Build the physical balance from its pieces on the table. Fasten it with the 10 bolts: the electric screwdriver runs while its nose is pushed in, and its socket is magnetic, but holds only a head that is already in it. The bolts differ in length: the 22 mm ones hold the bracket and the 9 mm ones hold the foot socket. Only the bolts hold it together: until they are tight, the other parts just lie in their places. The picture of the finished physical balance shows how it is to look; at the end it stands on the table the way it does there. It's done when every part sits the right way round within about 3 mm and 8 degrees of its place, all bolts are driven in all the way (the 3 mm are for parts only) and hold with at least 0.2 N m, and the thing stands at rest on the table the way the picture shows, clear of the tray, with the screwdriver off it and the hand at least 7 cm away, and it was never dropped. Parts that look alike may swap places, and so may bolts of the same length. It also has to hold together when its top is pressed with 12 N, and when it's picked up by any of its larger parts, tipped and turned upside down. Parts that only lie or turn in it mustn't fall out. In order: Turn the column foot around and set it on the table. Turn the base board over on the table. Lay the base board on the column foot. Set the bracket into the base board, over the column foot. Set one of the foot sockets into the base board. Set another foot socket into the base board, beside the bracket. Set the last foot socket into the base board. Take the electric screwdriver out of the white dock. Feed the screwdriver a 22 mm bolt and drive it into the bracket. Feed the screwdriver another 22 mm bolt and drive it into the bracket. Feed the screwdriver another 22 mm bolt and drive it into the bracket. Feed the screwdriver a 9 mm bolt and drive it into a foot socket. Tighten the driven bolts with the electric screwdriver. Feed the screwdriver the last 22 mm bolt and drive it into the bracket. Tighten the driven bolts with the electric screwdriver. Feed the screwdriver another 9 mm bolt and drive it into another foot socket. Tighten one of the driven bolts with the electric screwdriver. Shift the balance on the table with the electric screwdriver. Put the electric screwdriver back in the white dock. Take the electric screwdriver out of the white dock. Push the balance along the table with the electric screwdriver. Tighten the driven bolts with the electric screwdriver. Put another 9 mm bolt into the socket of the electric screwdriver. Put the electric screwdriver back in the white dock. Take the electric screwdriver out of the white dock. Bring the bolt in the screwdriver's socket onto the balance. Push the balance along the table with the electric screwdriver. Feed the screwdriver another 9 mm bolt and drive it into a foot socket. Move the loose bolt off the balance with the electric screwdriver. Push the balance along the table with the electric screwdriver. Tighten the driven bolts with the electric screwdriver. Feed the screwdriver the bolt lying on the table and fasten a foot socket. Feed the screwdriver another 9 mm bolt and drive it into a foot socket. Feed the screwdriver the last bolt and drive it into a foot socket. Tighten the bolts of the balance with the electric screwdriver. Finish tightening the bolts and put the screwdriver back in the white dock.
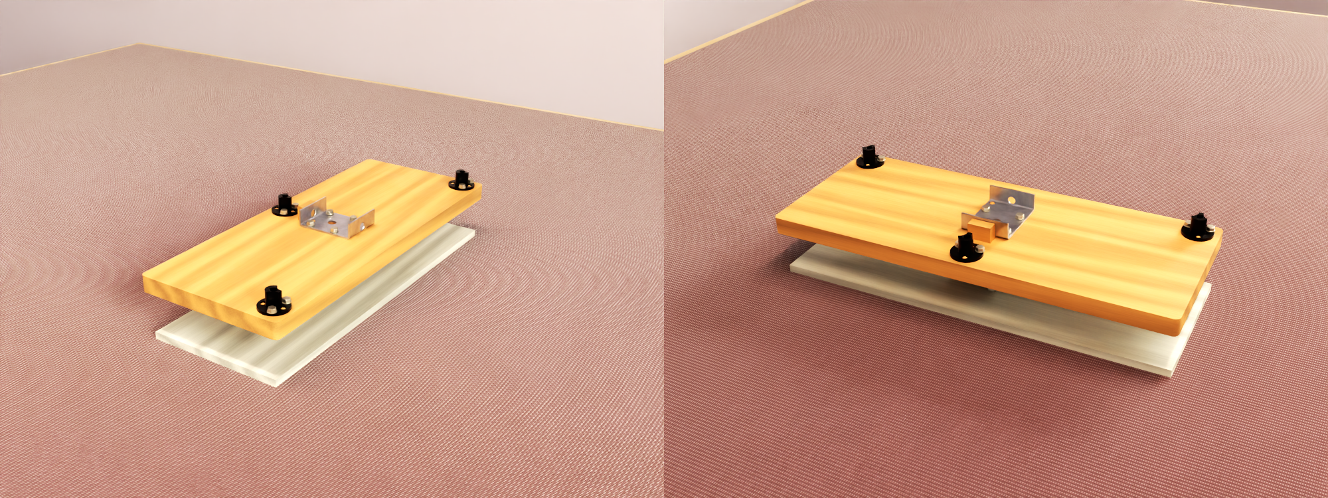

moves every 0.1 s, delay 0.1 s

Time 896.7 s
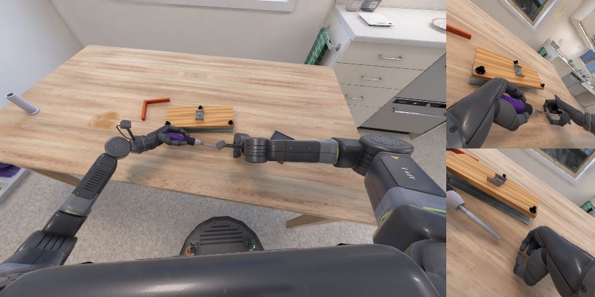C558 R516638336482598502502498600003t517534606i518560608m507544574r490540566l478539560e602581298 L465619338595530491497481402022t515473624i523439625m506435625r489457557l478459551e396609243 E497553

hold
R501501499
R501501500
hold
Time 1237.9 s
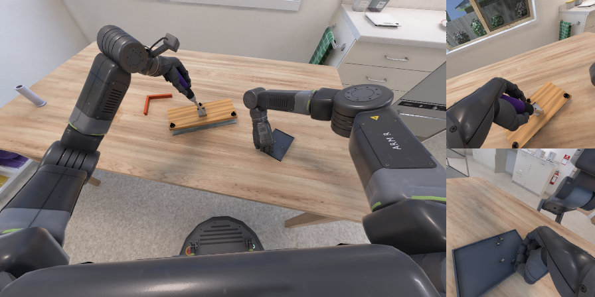C558 R548637341532595500505498400000t518539606i520551608m507544571r490540563l479539557e575560317 L465583369533594504496506400022t515474624i523438625m505436626r490457556l478458551e404584294 E497553

R500495499m500500497l500500498
Rm500500497r500501498l500501498
hold
Rr500501499l500501499
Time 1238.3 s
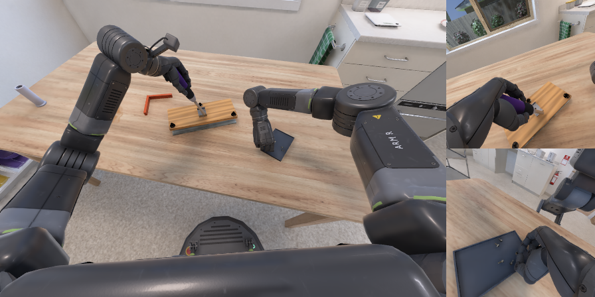C558 R548635341532595500505498400000t518539606i520551608m507544567r490541560l479540554e576560317 L465583369533594504496506400022t515474624i523438625m505436626r490457556l478458551e404584294 E497553

Rr500501499
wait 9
Lt500477493
hold
hold
hold
hold
hold
hold
L500498498
R499499499500503501500 L501498495499499498500
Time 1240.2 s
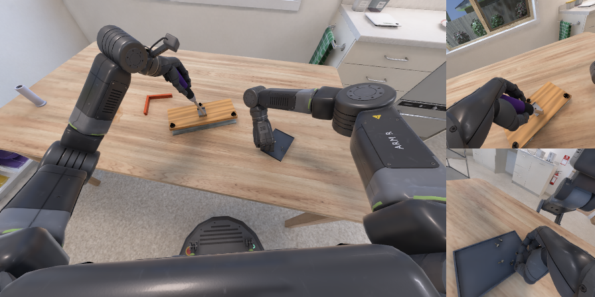C558 R548636341532595500505498400000t518539606i520551608m507544567r490542559l479541554e576560317 L465583369533594504496506400022t514474624i523438625m505436626r490457556l478458551e404584294 E497553

R497499499500507501500 L502499490498498495500
R495499499500512500500 L504500484496498491500
R493499499500517500500 L504501479494497488500
R491499500500523500500 L505505473492495484500
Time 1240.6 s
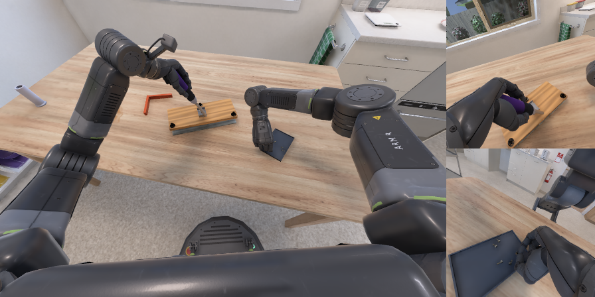C558 R547636341531595496493498400000t518539606i520551608m507544567r490542559l479541554e576561316 L466584365541591502499502400022t514474624i523438625m505436626r490457556l478458551e403588291 E497553

R490499500500527501500e504504498 L504510469490494481500
R490499499500528501500 L501518468489494479500
R489499500501528501500 L497526470489494477500
R488500499500528500500 L493534472489493477500
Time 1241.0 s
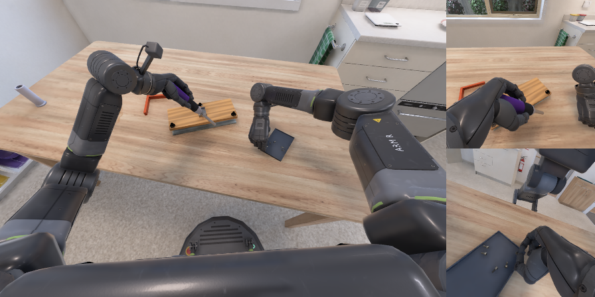C558 R543635341528595486462497407000t518539606i520551608m507544567r490542559l479541554e578562316 L468588354561579496506490401022t514474624i523438625m505435626r490457556l478458551e401596283 E497553

R489499499500529500500 L492538475489494478500
R489499499500529500500e517500493 L492539478491495479500
R489499499501529500500 L495537482494496482500
R489498499502529498500 L498534486496497485500
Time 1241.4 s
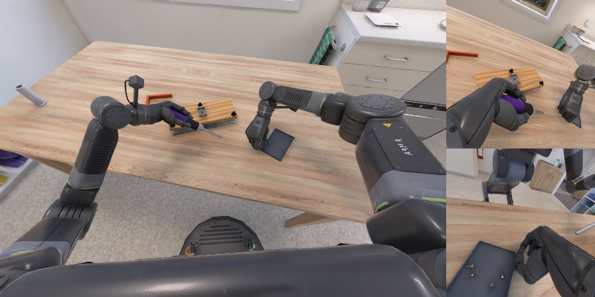C558 R538636341520595476429497430000t518539606i520551608m507544567r490542559l479541554e584564314 L467602344583556492508474404022t514474624i523438625m505435626r490457556l478458551e399610263 E497553

R489497499502528497500 L501529491500499489500
R489496499502528495500e519493492 L503525495503501491500
R488497499502528494500 L504521498505502493500
R488497499501528493500 L505520499505503494500m501512495
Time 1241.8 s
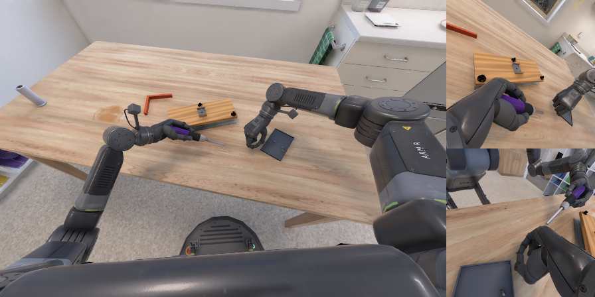C558 R533635341514595471407503462000t518539606i520551608m507544567r490542559l479541554e592562311 L467614340591540493505472404022t514474624i523438625m505435626r490457556l478458551e401617249 E497553

R488496498500527492500e511488496 L506517499505502495500
R488496499500527491500 L505514499505502496500
R488496499499528492500 L504510498504501497500t502477493
R488497500498529494500 L502507498503501498500
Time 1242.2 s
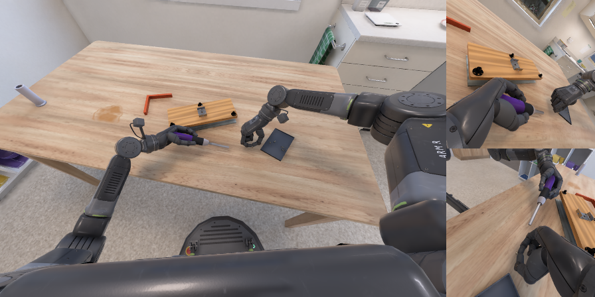C558 R528634340513593466401514500000t518539606i520551608m507544567r490542559l479541554e596557309 L469621340594534493500478402022t514474624i523438625m506435626r490457556l478458551e405620245 E497553

R488498499498529495500e503486499 L502503498
R489499499498529497500 L501500499501500499500
R489498499499529499500
R491500498500529501500e506485496
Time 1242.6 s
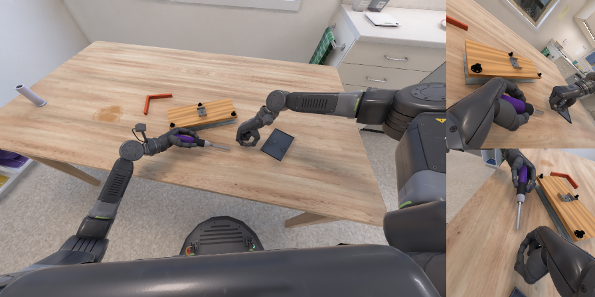C558 R523633340505591460410522538000t518539606i520551608m507544567r490542559l479541554e598552308 L470624340594532493499481402022t514474624i523438625m506435626r490457556l478458551e406621244 E497553

R491500497501528503500
R492500498503526504500
R493501498504525504500e503487498
R493500497505523504500e505496497
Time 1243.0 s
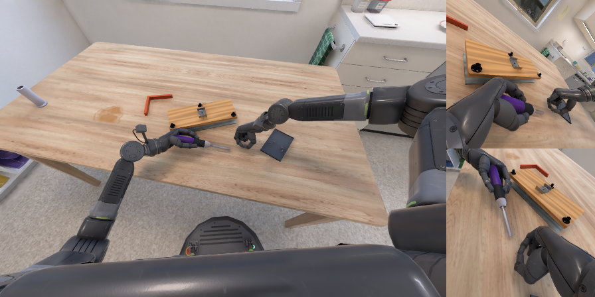C558 R518635340485592464433518572000t518539606i520551608m507544567r490542559l479541554e600545307 L470624340595532493499481402022t514474624i523438625m506435626r490457556l478458551e407622244 E497553

R493501496504521504500e511512493
R493500496505520504500t501504498e516529488
R493501497506523503500e517544484
R492502498507526503500 L500499499
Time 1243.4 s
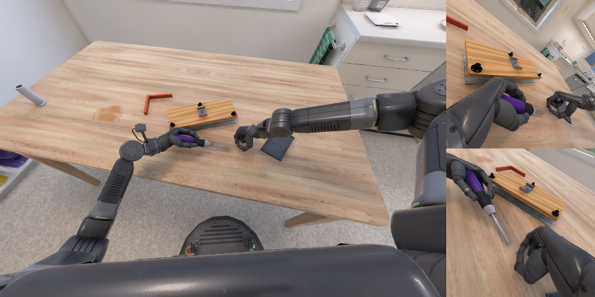C558 R515634339473593474453511588000t518539606i520551608m507544567r490542559l479541554e604550304 L470624340595532493499481402022t514474624i523438625m506435626r490457556l478458551e407621244 E497553

R492502498507527503500
R491503498507525503500
R492504499505521502500
R494505499503515501500t501503499
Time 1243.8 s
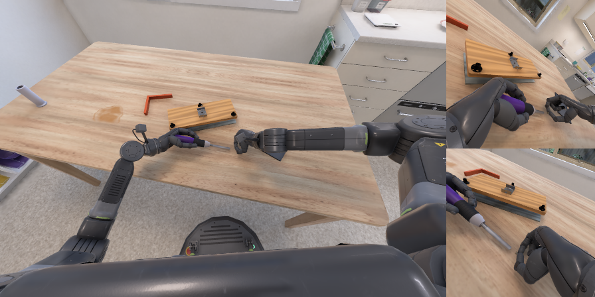C558 R512636339464593493486502599000t518539606i520551608m507544567r490542559l479541554e606567300 L470624340595532493499481402022t514474624i523438625m506435626r490457556l478458551e407621244 E497553

R497505499502509500500 Lt502477493
R498504498501504500500
hold
hold
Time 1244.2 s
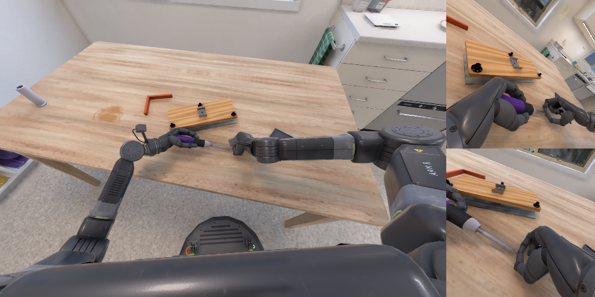C558 R510638339462593501501499600000t519539606i520551608m507544567r490542559l479541554e603573300 L470624340595532493499481402022t514474624i523438625m506435626r490457556l478458551e407621244 E497553

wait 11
Lt503477493
hold
L500499499
R501500499500501500500 L501500499500501500500t502477493
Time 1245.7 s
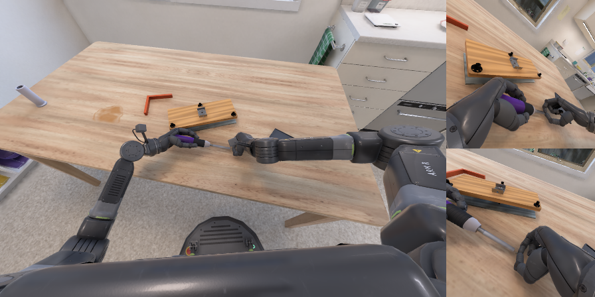C558 R510639339462593501501499600000t519539606i520551608m507544567r490542559l479541554e603573300 L470624340595532493499481402022t515474624i523438625m507435626r490457556l478458551e407621244 E497553

R501501500 L501501499
R501502500 L502502499
R500502499501500500500 L501503499
L501502499
